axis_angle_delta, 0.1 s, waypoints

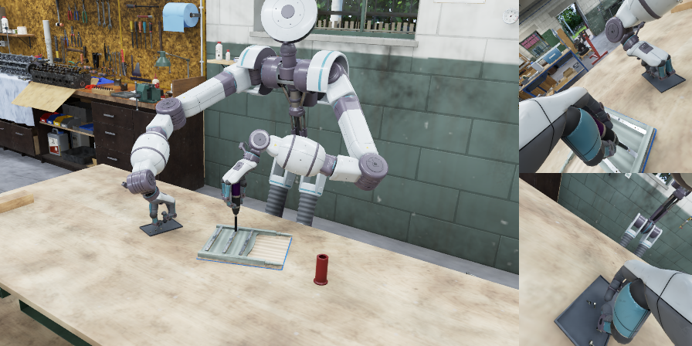R 707 -181 779, 0 0 -100, -100 5 0, 0, tips 24 44 133, 27 73 135, 9 54 92. L 598 99 913, -3 3 -100, -98 20 3, 23, tips 23 -30 153, 34 -73 154, 9 -74 154. Base. Camera 1921 1086 1608, -79 -52 -33, -56 83 3

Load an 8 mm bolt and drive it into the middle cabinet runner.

right position: 0.0 0.0 0.0; rotation: -0.93 0.05 -0.37 0.2; thumb: 0.0 0.0 0.0; index: 0.0 0.0 0.0; middle: 0.0 0.0 0.0
left position: 0.0 0.0 -0.2; rotation: -0.30 0.74 -0.60 0.5; gripper: 0.8; thumb: 0.1 -3.7 -1.3; index: -0.5 1.9 -0.7; middle: -0.1 1.6 -0.8
base: 0.0 0.0 0.0
